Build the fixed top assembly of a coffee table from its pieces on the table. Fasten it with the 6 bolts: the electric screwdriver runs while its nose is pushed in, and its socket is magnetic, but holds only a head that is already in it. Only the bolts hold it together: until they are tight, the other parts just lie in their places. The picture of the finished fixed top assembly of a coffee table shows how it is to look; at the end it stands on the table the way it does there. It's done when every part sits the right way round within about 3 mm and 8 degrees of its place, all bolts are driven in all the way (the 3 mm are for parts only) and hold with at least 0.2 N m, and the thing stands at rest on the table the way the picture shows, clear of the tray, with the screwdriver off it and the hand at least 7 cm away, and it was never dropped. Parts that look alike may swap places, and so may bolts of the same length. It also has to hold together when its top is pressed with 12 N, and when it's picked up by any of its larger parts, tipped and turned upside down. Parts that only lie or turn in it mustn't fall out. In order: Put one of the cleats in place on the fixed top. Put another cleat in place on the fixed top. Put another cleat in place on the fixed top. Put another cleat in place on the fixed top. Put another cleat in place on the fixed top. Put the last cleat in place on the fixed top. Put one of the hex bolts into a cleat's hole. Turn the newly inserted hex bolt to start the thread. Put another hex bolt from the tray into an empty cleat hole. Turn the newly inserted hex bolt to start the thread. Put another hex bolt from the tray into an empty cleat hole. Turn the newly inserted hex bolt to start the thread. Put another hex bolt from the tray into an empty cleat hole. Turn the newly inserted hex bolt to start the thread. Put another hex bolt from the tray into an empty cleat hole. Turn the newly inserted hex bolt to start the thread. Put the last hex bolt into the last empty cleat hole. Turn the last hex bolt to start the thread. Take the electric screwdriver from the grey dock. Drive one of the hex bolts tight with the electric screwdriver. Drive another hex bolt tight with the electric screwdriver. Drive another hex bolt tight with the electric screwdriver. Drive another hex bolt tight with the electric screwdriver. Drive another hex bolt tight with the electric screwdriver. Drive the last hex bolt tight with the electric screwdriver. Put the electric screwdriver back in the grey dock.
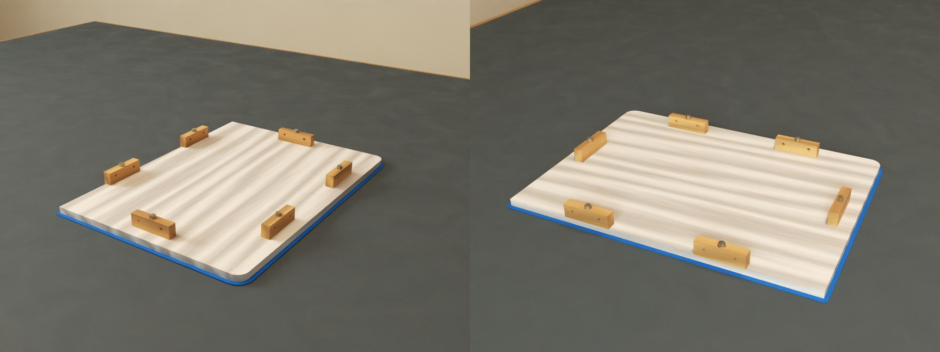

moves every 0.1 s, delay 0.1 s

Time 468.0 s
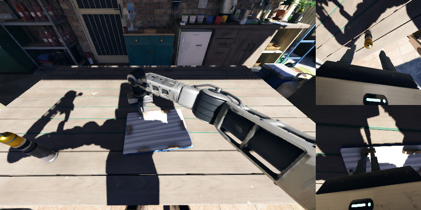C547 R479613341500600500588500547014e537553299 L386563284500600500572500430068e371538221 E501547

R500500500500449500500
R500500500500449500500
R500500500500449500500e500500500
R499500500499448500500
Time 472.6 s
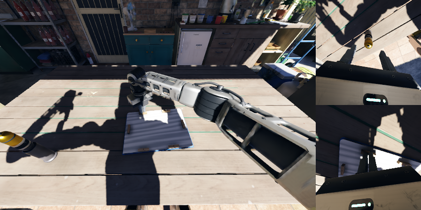C547 R479612341500600500594500534005e538553299 L386562284500600500572500430068e371538221 E501547

R500501500500554500500
R500501500500555500500e497507496
R500501500500555500500
R500501500500554500500
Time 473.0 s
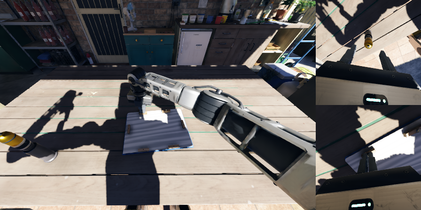C547 R479613341499600500589501454005e537556298 L386563284500600500572500430068e371538221 E501547

R500501500500554499500
R500501500500554500500
R500501500500554500500
R500501500500551500500
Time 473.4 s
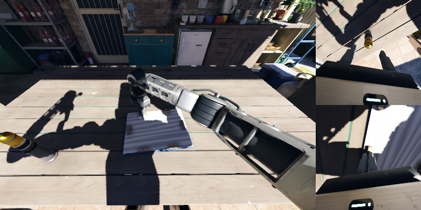C547 R479613341500600500528500404005e536558297 L386563284500600499572500430068e371538221 E501547

R500501500500532500500
R500501500500511500500
hold
hold
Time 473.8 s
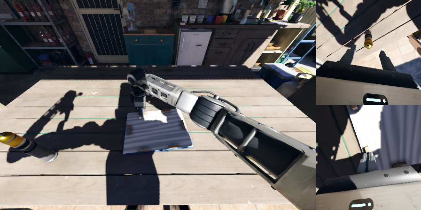C547 R479613341500600500509500400005e536558296 L386563284500600500572500430068e371538221 E501547

hold
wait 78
R500501500500500500514
R500501500500500500504
hold
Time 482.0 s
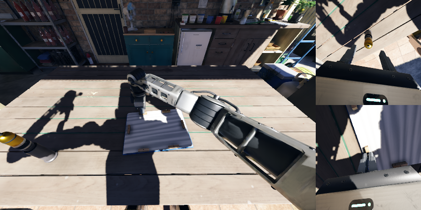C547 R479613341500600500508500400018e536559296 L386563284500600500572500430068e371538221 E501547

hold
R500500500500499500506
hold
hold
